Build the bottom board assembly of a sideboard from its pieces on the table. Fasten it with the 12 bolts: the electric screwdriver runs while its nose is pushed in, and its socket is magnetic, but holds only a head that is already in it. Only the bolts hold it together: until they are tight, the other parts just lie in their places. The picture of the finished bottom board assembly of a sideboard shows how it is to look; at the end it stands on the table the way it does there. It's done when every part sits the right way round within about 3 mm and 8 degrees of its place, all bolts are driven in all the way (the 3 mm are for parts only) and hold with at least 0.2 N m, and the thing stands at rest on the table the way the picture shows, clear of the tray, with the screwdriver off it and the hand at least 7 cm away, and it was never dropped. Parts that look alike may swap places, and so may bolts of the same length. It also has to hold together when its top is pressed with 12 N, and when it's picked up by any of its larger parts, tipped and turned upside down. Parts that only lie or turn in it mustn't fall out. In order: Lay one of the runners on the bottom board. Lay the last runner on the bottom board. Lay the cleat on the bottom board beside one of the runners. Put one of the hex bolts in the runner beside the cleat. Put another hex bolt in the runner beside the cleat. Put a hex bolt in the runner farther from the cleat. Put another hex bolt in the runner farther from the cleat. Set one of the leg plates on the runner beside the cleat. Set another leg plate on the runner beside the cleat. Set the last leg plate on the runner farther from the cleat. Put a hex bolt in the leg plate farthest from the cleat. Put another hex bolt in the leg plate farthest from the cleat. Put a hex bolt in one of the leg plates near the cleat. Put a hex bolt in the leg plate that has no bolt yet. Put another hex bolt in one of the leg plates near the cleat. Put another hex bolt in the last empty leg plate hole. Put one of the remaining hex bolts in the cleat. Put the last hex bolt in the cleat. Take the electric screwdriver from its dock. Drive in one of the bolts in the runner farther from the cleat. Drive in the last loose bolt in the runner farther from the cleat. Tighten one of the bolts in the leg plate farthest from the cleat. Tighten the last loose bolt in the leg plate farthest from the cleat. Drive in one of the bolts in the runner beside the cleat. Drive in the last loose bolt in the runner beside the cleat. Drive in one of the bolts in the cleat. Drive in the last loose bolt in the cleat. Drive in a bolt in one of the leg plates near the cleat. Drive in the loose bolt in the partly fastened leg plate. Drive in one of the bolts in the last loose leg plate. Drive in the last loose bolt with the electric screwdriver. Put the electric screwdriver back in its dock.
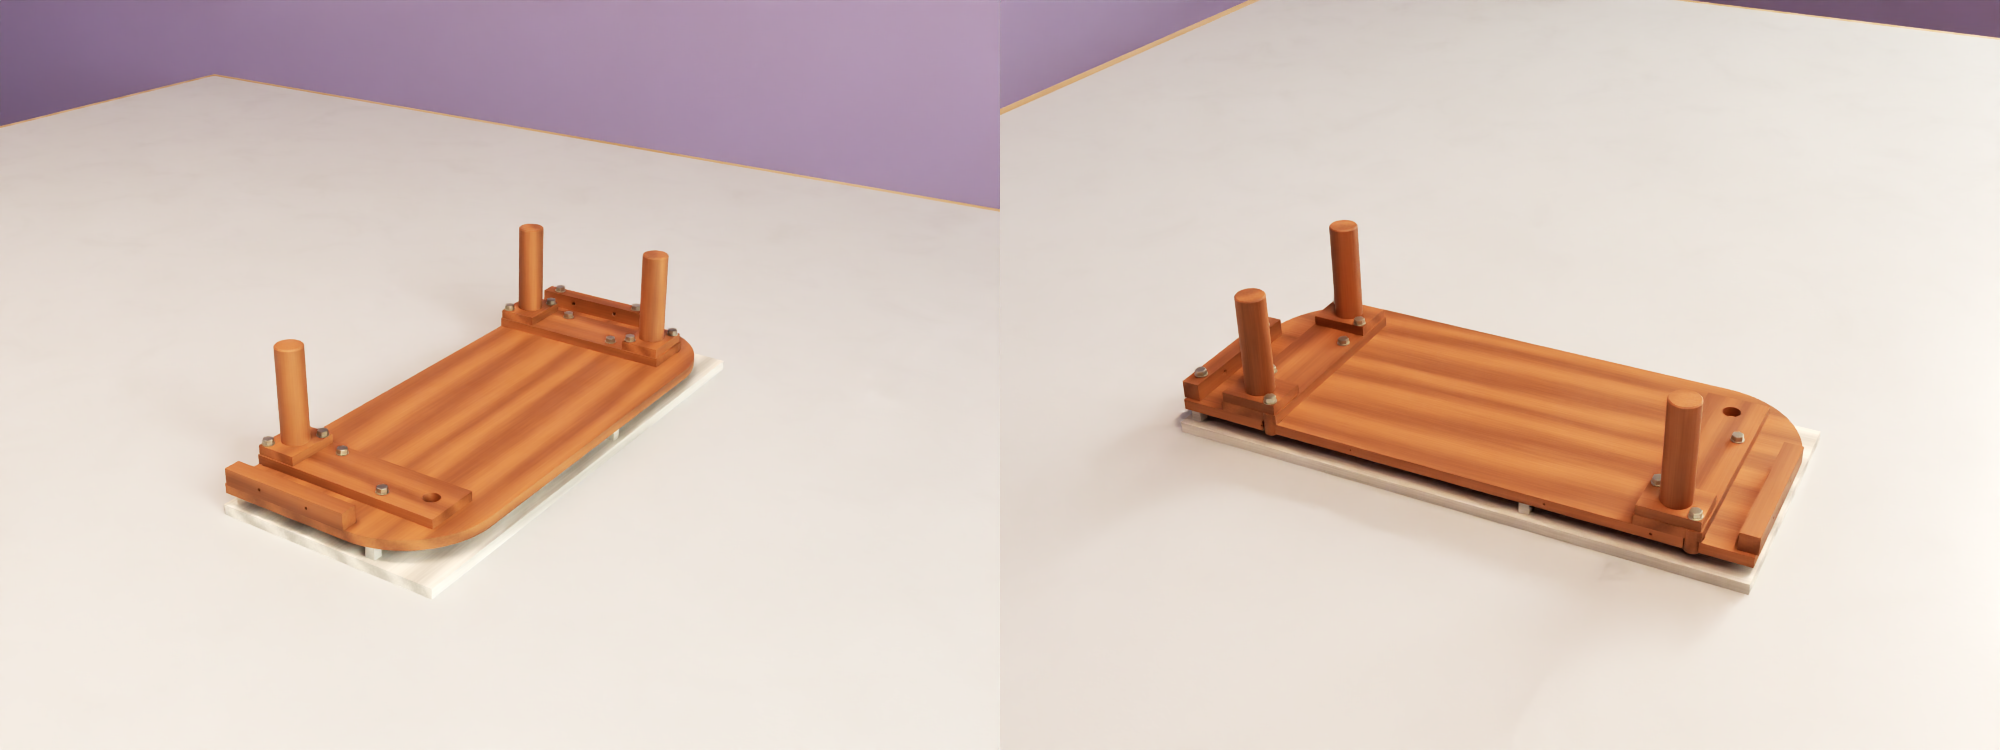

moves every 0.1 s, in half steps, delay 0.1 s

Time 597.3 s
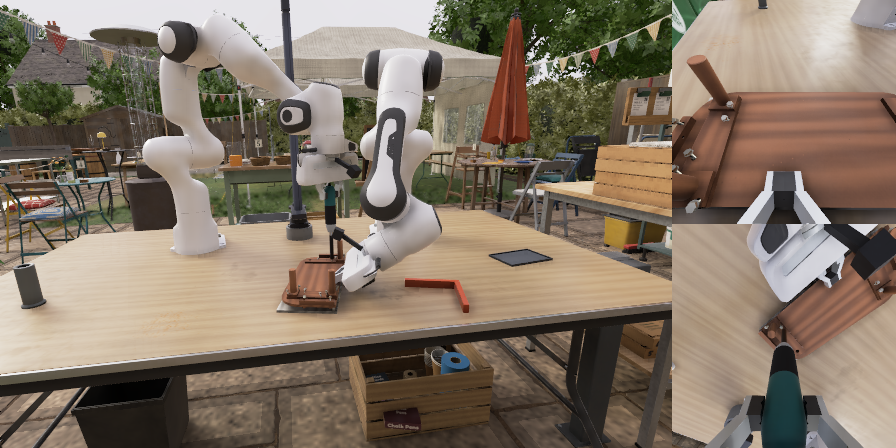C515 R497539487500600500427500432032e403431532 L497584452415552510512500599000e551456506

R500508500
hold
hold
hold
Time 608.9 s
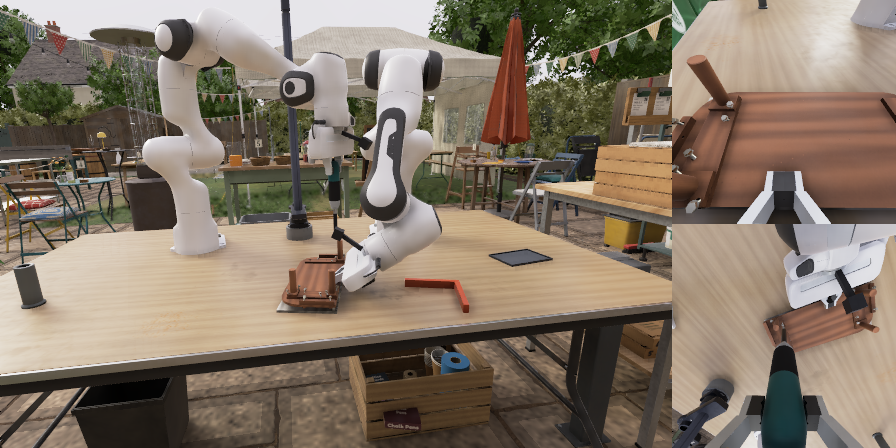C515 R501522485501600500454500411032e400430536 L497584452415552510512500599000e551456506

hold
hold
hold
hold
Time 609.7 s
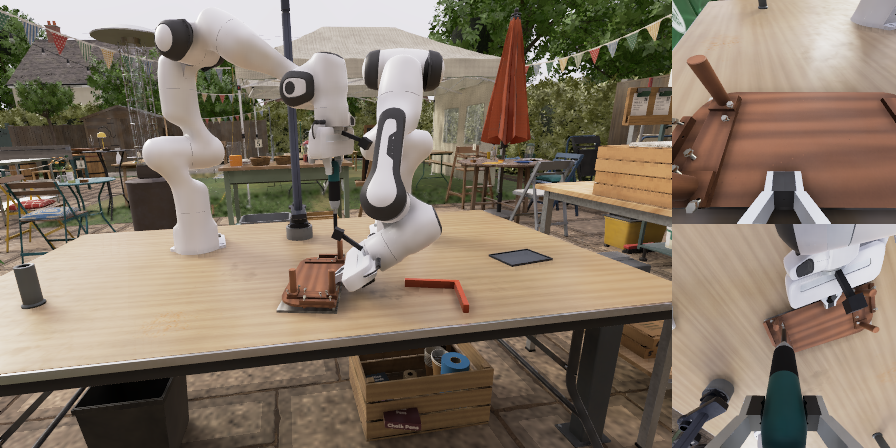C515 R501522485501600500454500411032e400430536 L497584452415552510512500599000e551456506

hold
R498506501
R498514501
R497532499
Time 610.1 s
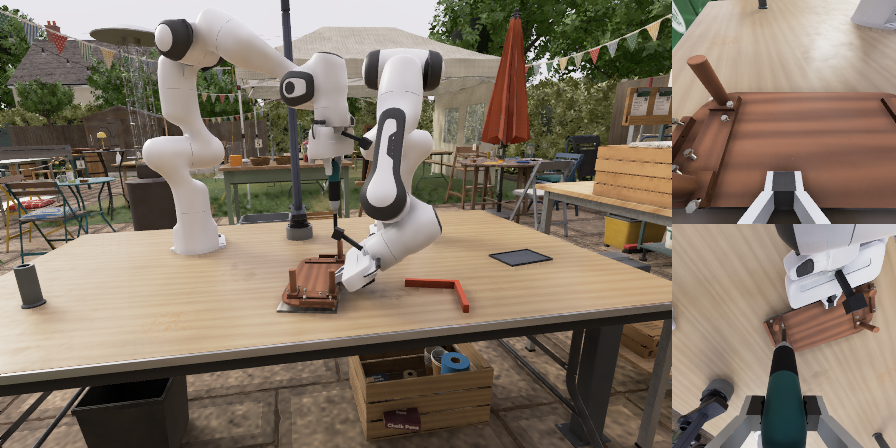C515 R500523485501600500454500411032e400430536 L497584452415552510512500599000e551456506

R499546498
R498548501
R497538504
R498524505
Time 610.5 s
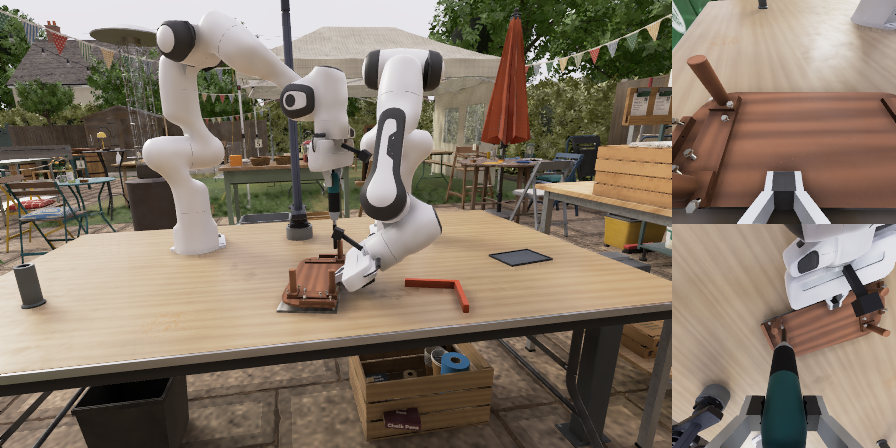C515 R500531485500600500454500411032e403431533 L497584452415552510512500599000e551456506

R498520505
R499510503
R499504503
R500502500
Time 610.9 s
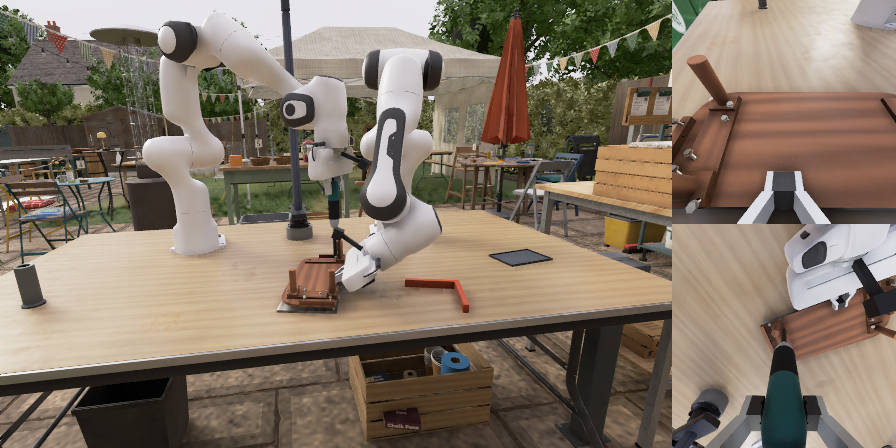C515 R500536486501600500454500411032e404431532 L497584452415552510512500599000e551456506

hold
R501502497
R502500499
R501500502
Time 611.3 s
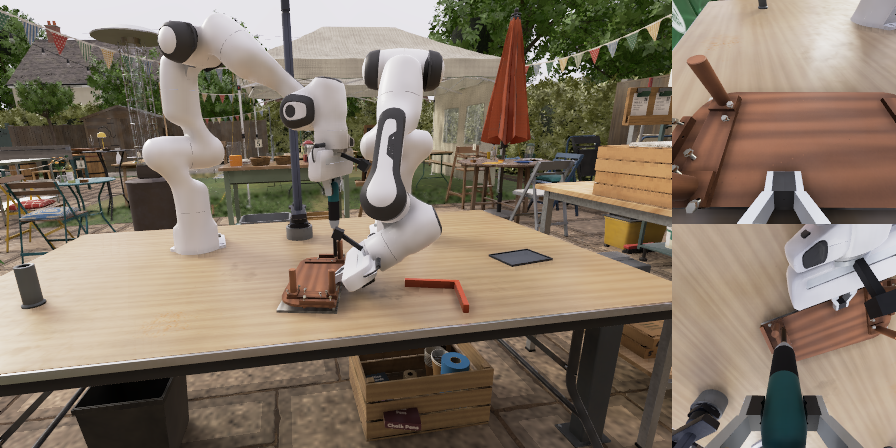C515 R500536486501600500454500411032e404431532 L497584452415552510512500599000e551456506

hold
R499500503
R498500501
R498500501
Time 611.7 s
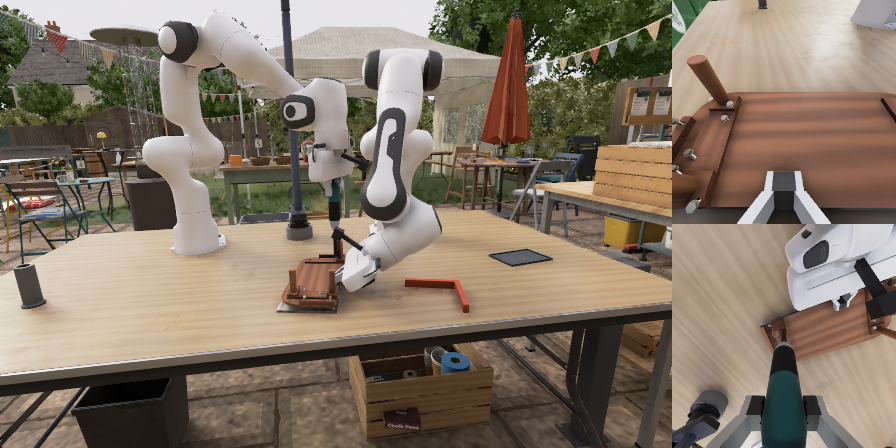C515 R500537486501600500454500411032e404431532 L497584452415552510512500599000e551456506

R499500498
hold
hold
hold
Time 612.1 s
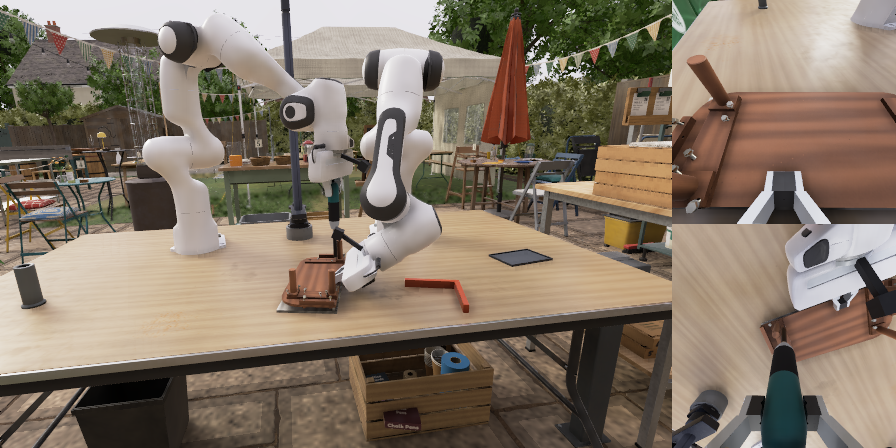C515 R500537486501600500454500411032e404431532 L497584452415552510512500599000e551456506

R503500501
R504498500
R504498500
hold
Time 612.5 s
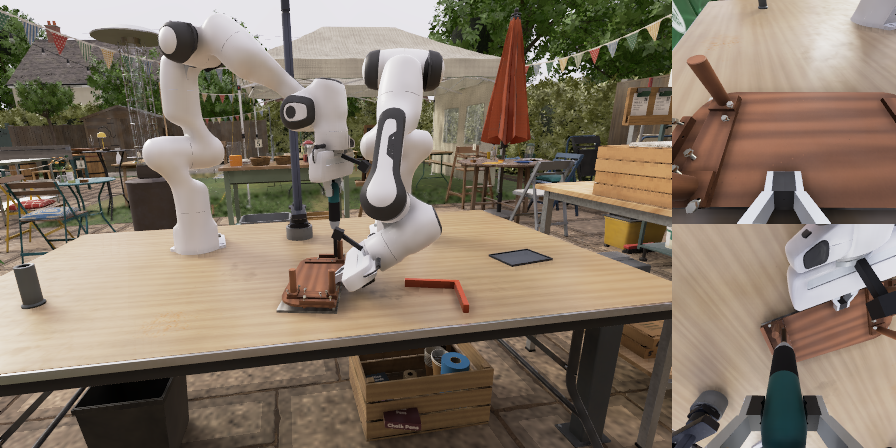C515 R500537486501600500454500411032e404432531 L497584452415552510512500599000e551456506

R503498501
R504498500
hold
hold
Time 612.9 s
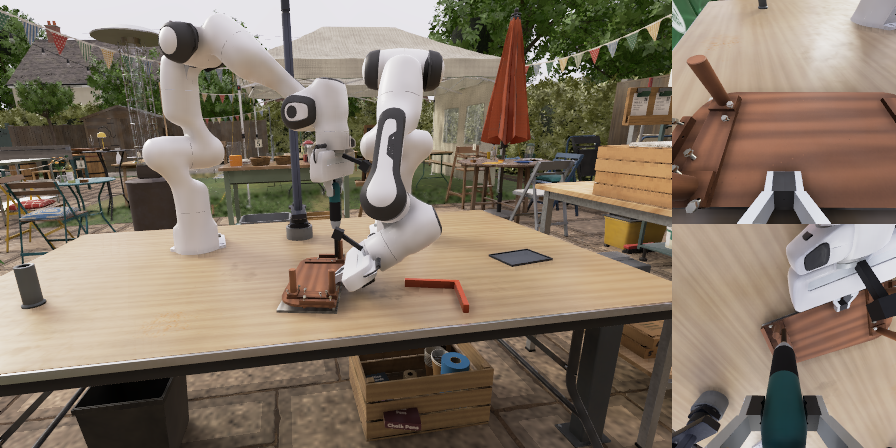C515 R501537486501600500454500411032e405432531 L497584452415552510512500599000e551456506

hold
R498500501
hold
R500500500
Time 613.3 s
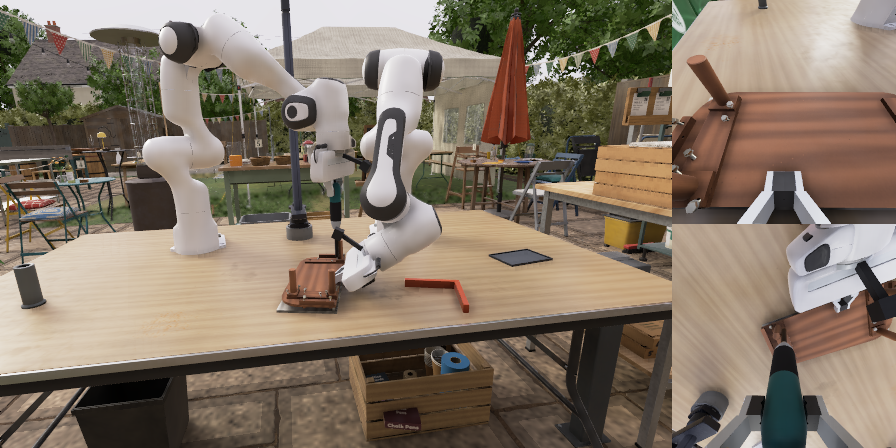C515 R501537486501600500454500411032e405432531 L497584452415552510512500599000e551456506

hold
hold
hold
hold
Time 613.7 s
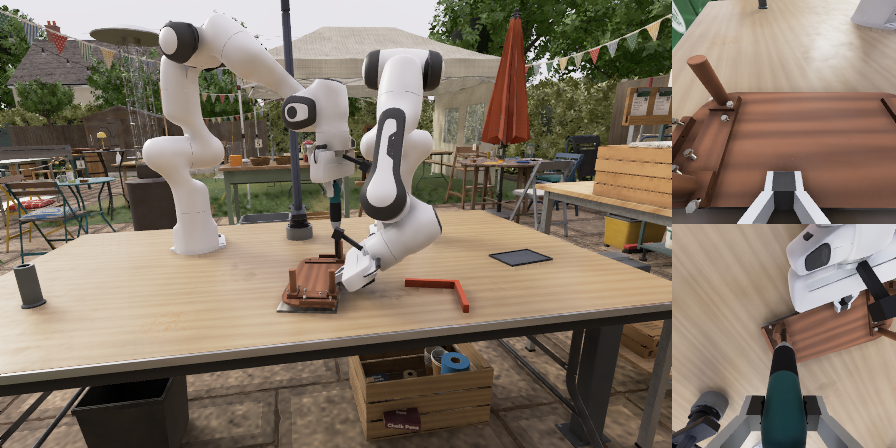C515 R501537486501600500454500411032e405432531 L497584452415552510512500599000e551456506

hold
hold
hold
hold
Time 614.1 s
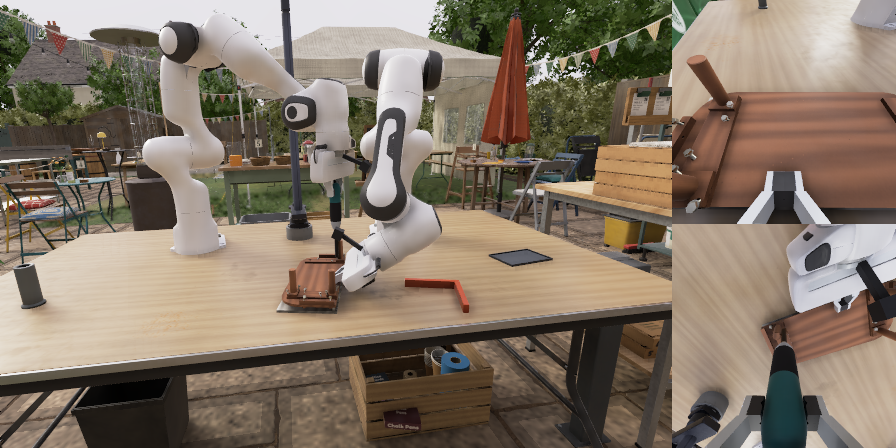C515 R501537486501600500454500411032e405432531 L497584452415552510512500599000e551456506

hold
R502500499
hold
R503500501
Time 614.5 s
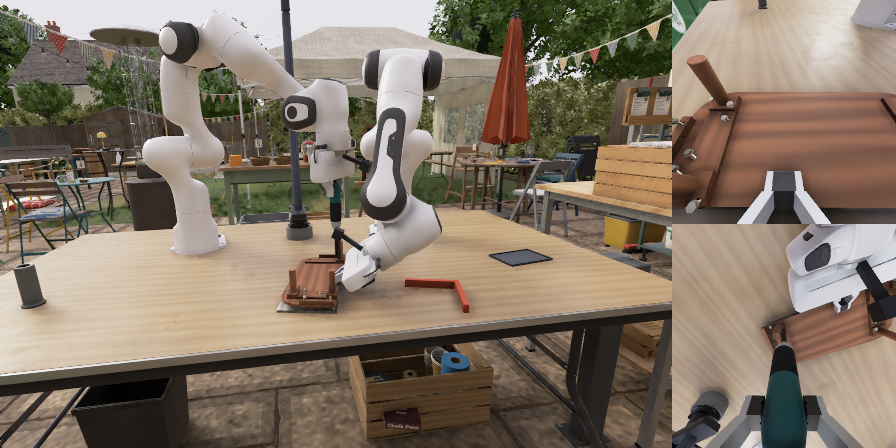C515 R501537486501600500454500411032e405432531 L497584452415552510512500599000e551456506

R502500503
R500500504
R497500504
R497500502
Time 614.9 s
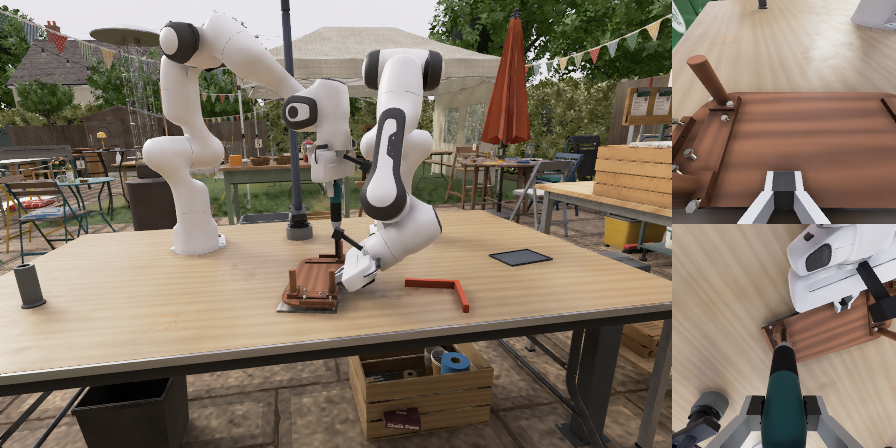C515 R501537486500600499454499411032e405432531 L497584452415552510512500599000e551456506

R495500498
R496500497
R498500497
R501500497
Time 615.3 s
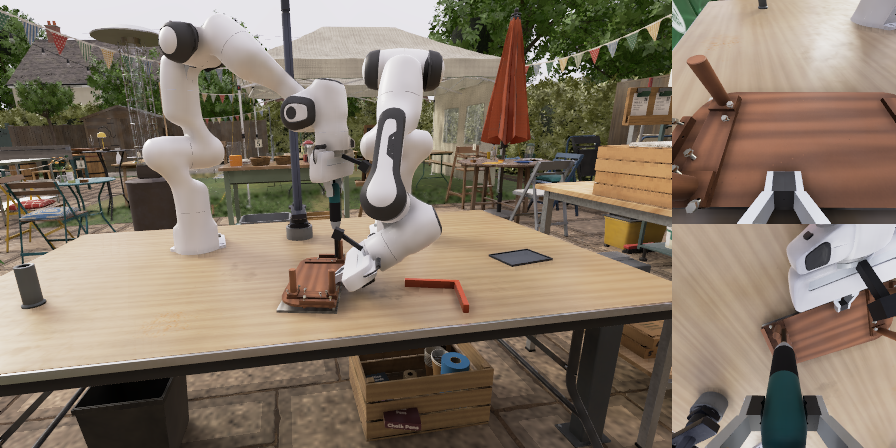C515 R501537486501600499454500411032e404432531 L497584452415552510512500599000e551456506

R503500498
hold
R503500501
R501500502
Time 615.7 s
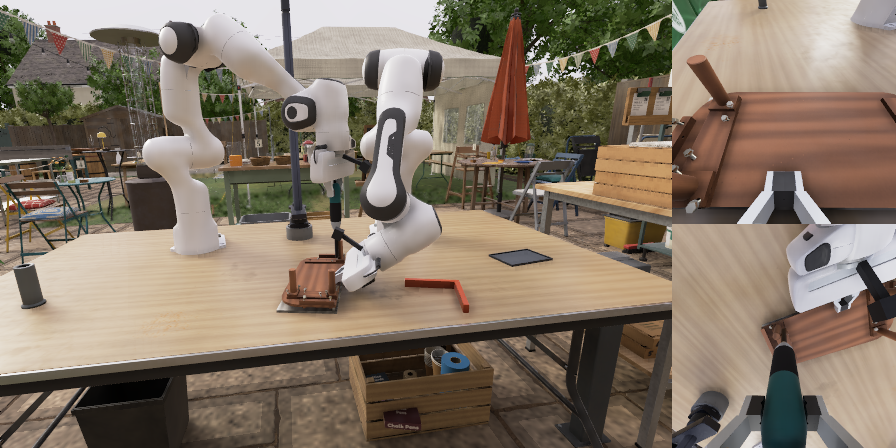C515 R501537486501600500454500411032e405432531 L497584452415552510512500599000e551456506

hold
R499500503
R498500501
hold
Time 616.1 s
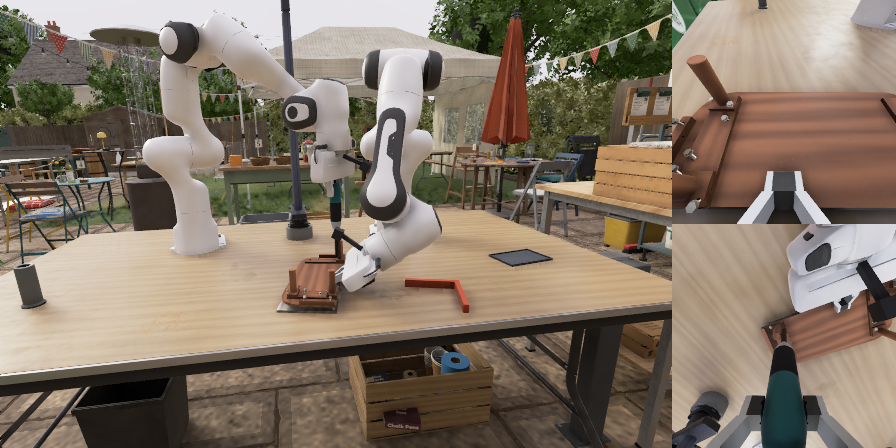C515 R501537486501600499454500411032e405432531 L497584452415552510512500599000e551456506

hold
hold
hold
hold
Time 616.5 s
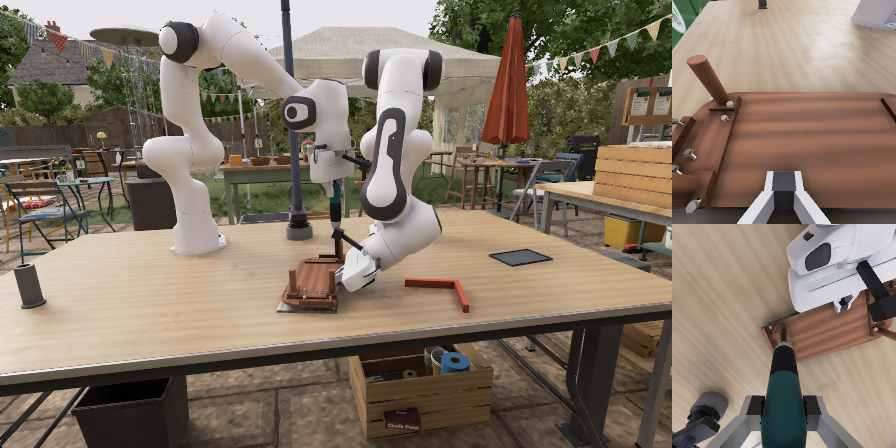C515 R501537486501600499454500411032e405432531 L497584452415552510512500599000e551456506

hold
hold
hold
hold
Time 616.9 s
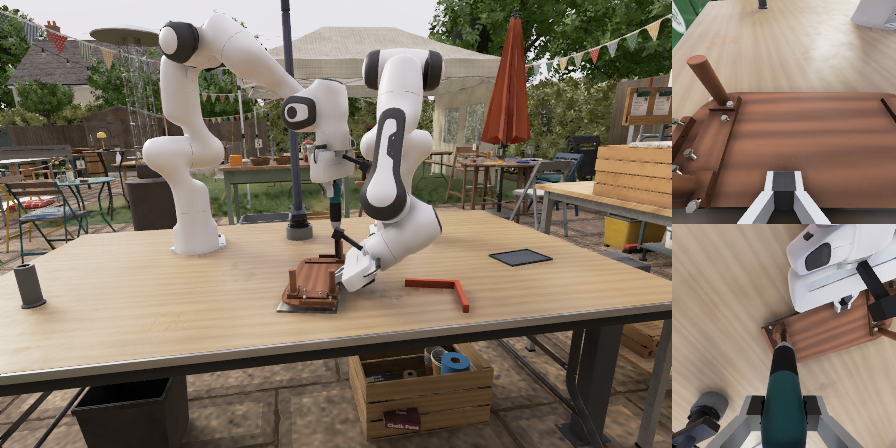C515 R501537486501600499454500411032e405432531 L497584452415552510512500599000e551456506

hold
hold
hold
hold
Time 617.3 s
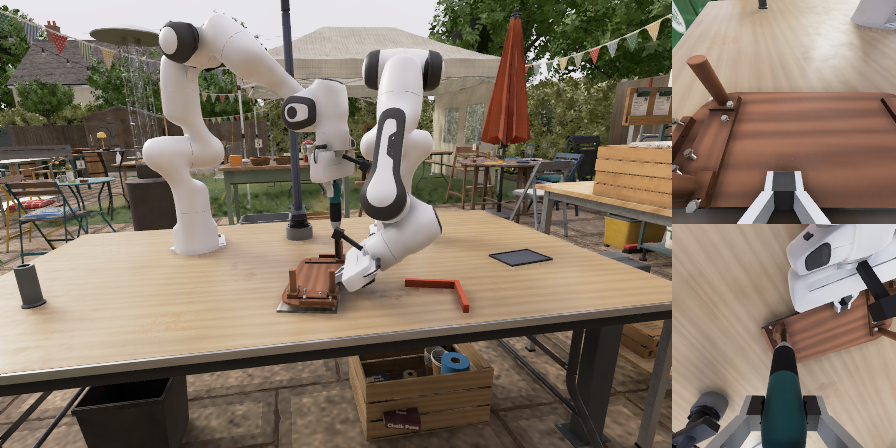C515 R501537486501600499454500411032e405432531 L497584452415552510512500599000e551456506

hold
R500502500
hold
R500506500
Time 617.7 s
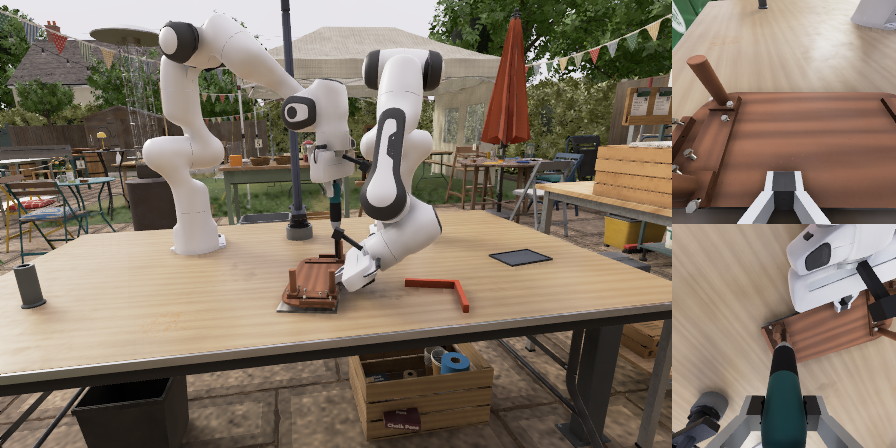C515 R501537486501600499454500411032e405432531 L497584452415552510512500599000e551456506

R500508500
R500508500
R499508498
hold
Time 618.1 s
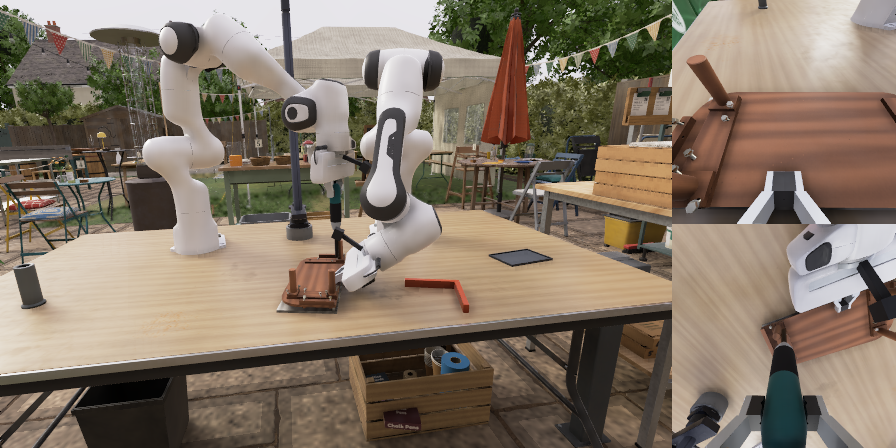C515 R501538486501600500454500411032e405432531 L497584452415552510512500599000e551456506

hold
hold
hold
hold
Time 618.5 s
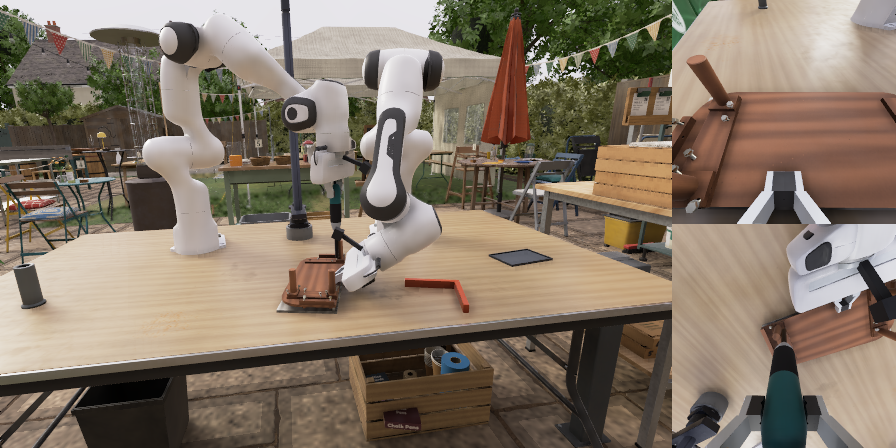C515 R501538486501600500454500411032e405432531 L497584452415552510512500599000e551456506

hold
hold
R500506500
hold
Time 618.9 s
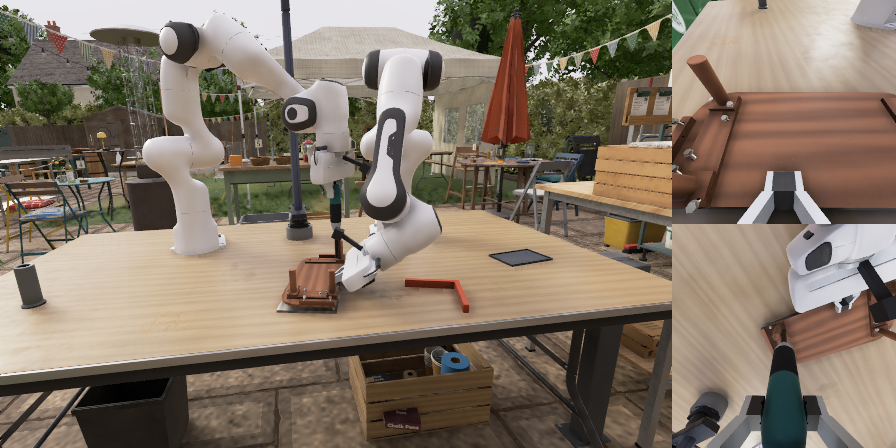C515 R501538486501600500454500411032e405432531 L497584452415552510512500599000e551456506

hold
R500506500
R500508500
hold
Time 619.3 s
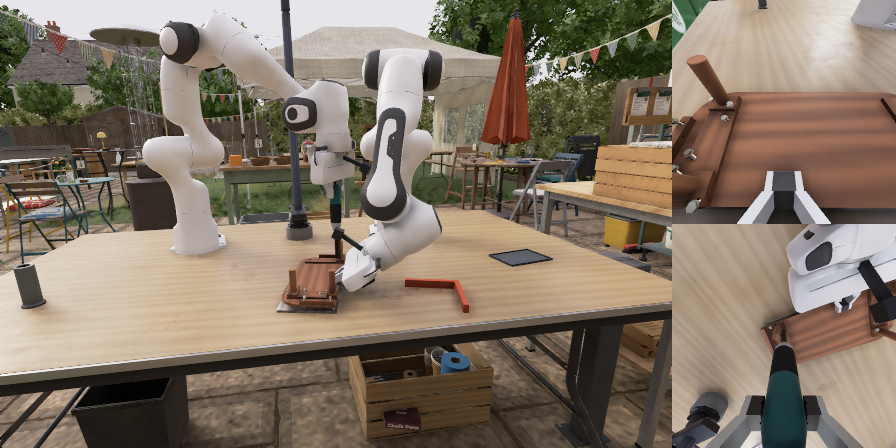C515 R501538486500600500454500411032e405432530 L497584452415552510512500599000e551456506

hold
hold
hold
hold
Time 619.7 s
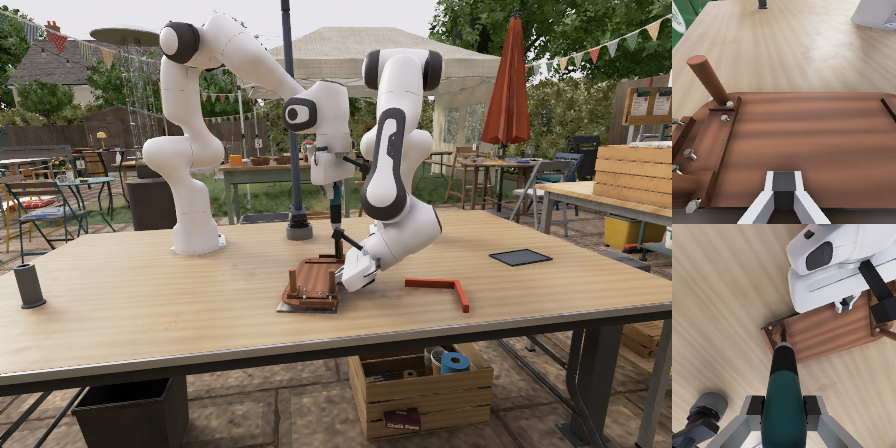C515 R501538486500600500454500411032e405432530 L497584452415552510512500599000e551456506

hold
R498508501
hold
hold
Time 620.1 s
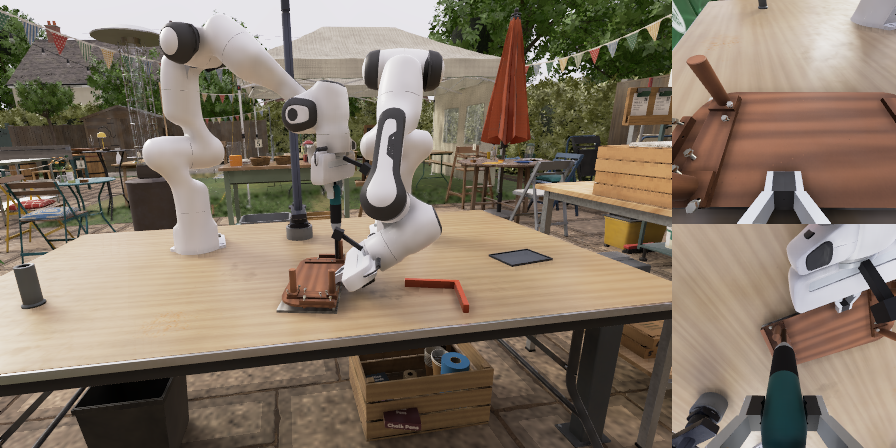C515 R501539486500600500454500411032e405432530 L497584452415552510512500599000e551456506

hold
hold
hold
R500508500
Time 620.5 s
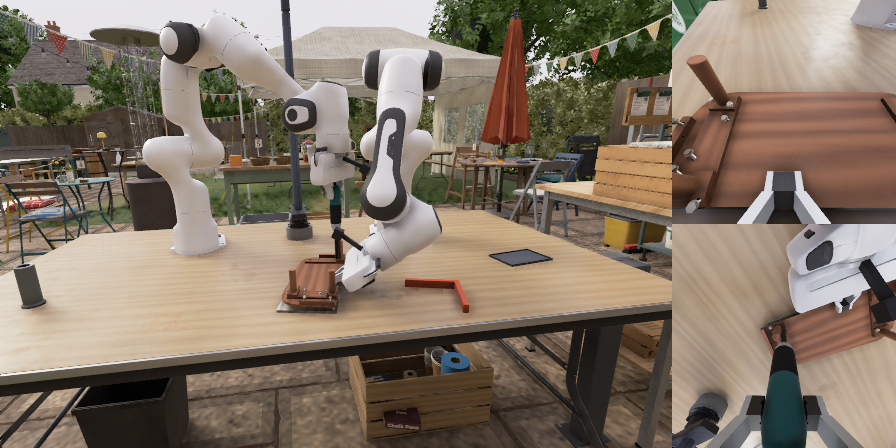C515 R501539486501600500454500411032e405432530 L497584452415552510512500599000e551456506

hold
hold
hold
hold
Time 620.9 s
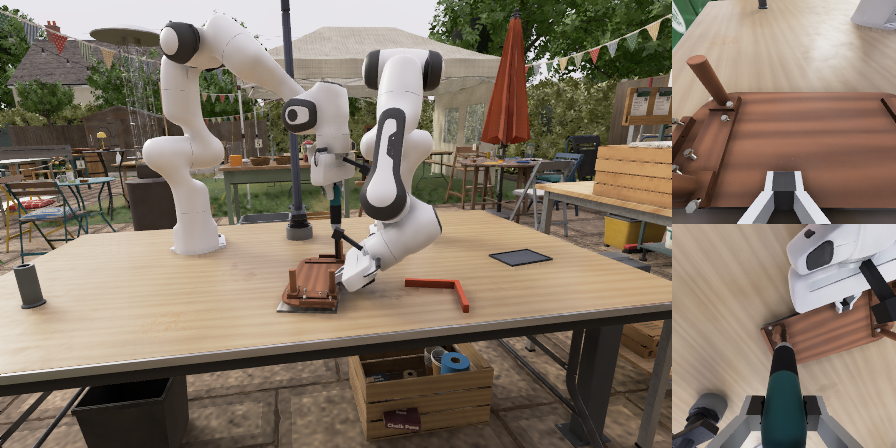C515 R501539486500600500454500411032e405432530 L497584452415552510512500599000e551456506

hold
hold
R498508501
hold
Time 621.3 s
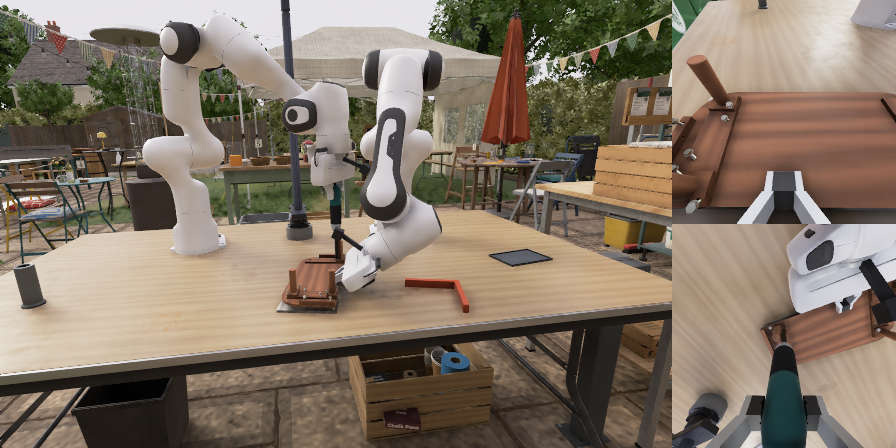C515 R501539486500600500454500411032e405432530 L497584452415552510512500599000e551456506

hold
hold
hold
hold
